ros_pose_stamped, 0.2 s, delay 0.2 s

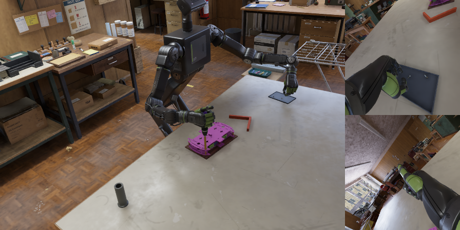R 511 -436 1014, 50 86 3, 86 -50 8, 0, tips 66 95 80, 22 42 74, 5 40 73, -12 38 72, -28 41 73. L 572 279 789, -17 -12 -98, -58 82 0, 5, tips 18 -33 107, 18 -62 107, 6 -43 74, -10 -40 66, -21 -39 59. Base. Camera 1198 -1470 1759, -59 62 -52, 76 64 -9
right_pose: {position: {x: 0.5111, y: -0.4364, z: 1.0143}, orientation: {x: -0.590, y: -0.371, z: -0.635, w: 0.333}}
right_gripper: {position: 0.0000}
right_thumb: {thumb_x: 0.0664, thumb_y: 0.0947, thumb_z: 0.0798}
right_index: {index_x: 0.0221, index_y: 0.0422, index_z: 0.0739}
right_middle: {middle_x: 0.0052, middle_y: 0.0405, middle_z: 0.0735}
right_ring: {ring_x: -0.0117, ring_y: 0.0381, ring_z: 0.0723}
right_little: {little_x: -0.0280, little_y: 0.0410, little_z: 0.0731}
left_pose: {position: {x: 0.5724, y: 0.2789, z: 0.7892}, orientation: {x: 0.302, y: -0.947, z: 0.030, w: 0.101}}
left_gripper: {position: 0.0048}
left_thumb: {thumb_x: 0.0177, thumb_y: -0.0326, thumb_z: 0.1066}
left_index: {index_x: 0.0179, index_y: -0.0615, index_z: 0.1074}
left_middle: {middle_x: 0.0062, middle_y: -0.0434, middle_z: 0.0743}
left_ring: {ring_x: -0.0096, ring_y: -0.0401, ring_z: 0.0661}
left_little: {little_x: -0.0210, little_y: -0.0393, little_z: 0.0595}
base: {forward: 0.0000, left: 0.0000, turn_left: 0.000}

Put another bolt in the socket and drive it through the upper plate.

right_pose: {position: {x: 0.5114, y: -0.4367, z: 1.0089}, orientation: {x: -0.588, y: -0.369, z: -0.637, w: 0.335}}
right_thumb: {thumb_x: 0.0649, thumb_y: 0.0955, thumb_z: 0.0793}
right_index: {index_x: 0.0225, index_y: 0.0430, index_z: 0.0690}
right_middle: {middle_x: 0.0053, middle_y: 0.0415, middle_z: 0.0685}
right_ring: {ring_x: -0.0120, ring_y: 0.0390, ring_z: 0.0682}
right_little: {little_x: -0.0282, little_y: 0.0413, little_z: 0.0713}
left_pose: {position: {x: 0.5650, y: 0.2710, z: 0.7698}, orientation: {x: 0.283, y: -0.953, z: 0.028, w: 0.102}}
left_gripper: {position: 0.0050}
left_thumb: {thumb_x: 0.0177, thumb_y: -0.0329, thumb_z: 0.1065}
left_index: {index_x: 0.0175, index_y: -0.0610, index_z: 0.1078}
left_middle: {middle_x: 0.0061, middle_y: -0.0434, middle_z: 0.0744}
left_ring: {ring_x: -0.0096, ring_y: -0.0401, ring_z: 0.0663}
left_little: {little_x: -0.0213, little_y: -0.0394, little_z: 0.0591}
